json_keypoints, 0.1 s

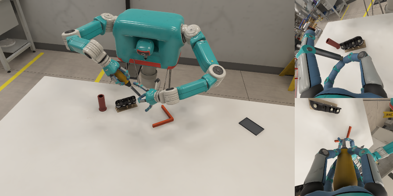R 486 -3 1029, -23 55 -80, -2 82 57, 28, tips 0 -19 123, 21 0 122, 0 23 122, -21 0 122. L 455 75 910, -31 -82 -48, -93 36 0, 0, tips 0 6 111, 84 0 117, 0 -6 111, -84 0 117. Base. Camera 1302 339 1649, -74 -20 -64, -27 96 2
{"right": {"points": [512.7, -69.4, 1125.2, 486.0, -22.9, 1015.2, 485.2, 16.6, 1042.6], "thumb": [0.0, -18.7, 123.1], "index": [21.0, 0.0, 121.9], "middle": [0.0, 22.8, 122.5], "ring": [-20.7, 0.0, 121.9]}, "left": {"points": [492.9, 172.9, 968.0, 446.1, 78.1, 910.3, 464.8, 71.0, 910.3], "thumb": [0.0, 6.3, 110.8], "index": [84.3, 0.0, 116.9], "middle": [0.0, -6.1, 111.0], "ring": [-84.3, 0.0, 117.0]}, "base": [0.0, 0.0, 0.000]}

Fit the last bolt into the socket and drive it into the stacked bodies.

{"right": {"points": [512.6, -69.6, 1126.2, 485.8, -17.0, 1020.4, 485.3, 10.4, 1039.4], "thumb": [1.0, 6.3, 107.5], "index": [-14.0, -4.0, 96.9], "middle": [3.0, -11.2, 100.5], "ring": [12.3, -4.0, 98.9]}, "left": {"points": [494.6, 172.5, 968.0, 447.9, 77.7, 910.3, 466.5, 70.6, 910.4], "thumb": [0.0, 4.3, 109.3], "middle": [0.0, -2.7, 108.9]}}
